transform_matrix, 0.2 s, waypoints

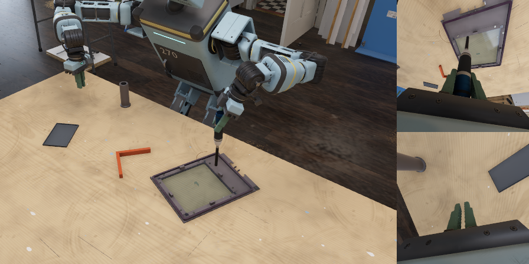R 455 -251 133, 0 0 -100, 99 17 0, 9. L 436 427 216, 28 -33 -90, 76 65 0, 30. Base. Camera 1368 994 989, -66 -46 -59, -59 81 4
right matrix: -0.170 0.985 -0.001 0.455 0.985 0.170 0.004 -0.251 0.004 0.000 -1.000 0.133; gripper: 0.009
left matrix: -0.581 0.763 0.283 0.436 0.689 0.646 -0.328 0.427 -0.433 0.004 -0.901 0.216; gripper: 0.030
base: 0.000 0.000 0.000

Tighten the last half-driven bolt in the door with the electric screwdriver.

right matrix: -0.171 0.985 0.001 0.455 0.985 0.171 0.013 -0.251 0.013 0.003 -1.000 0.132; gripper: 0.010
left matrix: -0.580 0.765 0.280 0.426 0.689 0.645 -0.332 0.399 -0.435 0.001 -0.901 0.215; gripper: 0.000
